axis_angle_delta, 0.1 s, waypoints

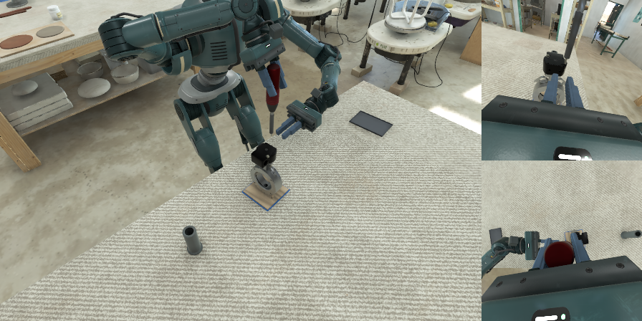R 499 -134 400, 49 9 -87, 18 -98 0, 35. L 487 -90 209, 0 -98 -20, -100 0 0, 16. Base. Camera 976 -605 836, -56 40 -73, 62 78 -5

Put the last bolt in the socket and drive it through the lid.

right position: -0.1 -1.8 -1.1; rotation: -0.40 0.85 -0.34 0.4; gripper: 0.0
left position: 0.0 0.0 -0.1; rotation: 0.99 -0.11 -0.02 0.5
base: 0.0 0.0 0.0
